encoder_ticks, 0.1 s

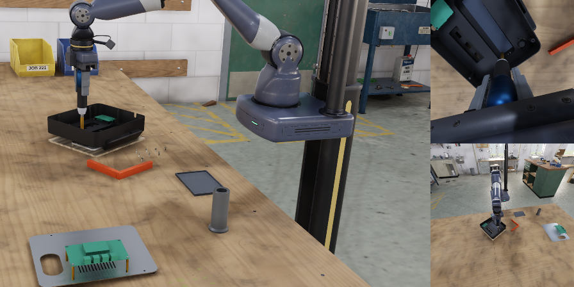R joints 8 61 44 0 75 -21, 674 -85 184, 0 0 -100, -24 97 0, 35. Torso joints 524. Base. Camera 1029 1664 664, -39 -86 -33, -92 39 8
2137,2740,2549,2045,2906,1804,35,524,0,0,2048

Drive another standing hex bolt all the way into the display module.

2138,2741,2554,2048,2900,1803,0,523,0,0,2048
